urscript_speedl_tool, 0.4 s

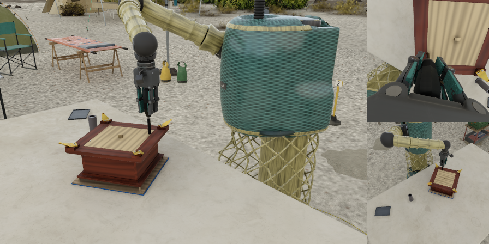R -135 413 1179, 0 100 0, -87 0 50, 29. Base. Camera 661, 0 37 93, 100 1 0

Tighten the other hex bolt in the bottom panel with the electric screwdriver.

speedl(in_tool([0.000, 0.000, 0.000, 0.00, 0.00, 0.00]), a=5)
rq_move(255)
set_base([0.000, 0.000, 0.000])
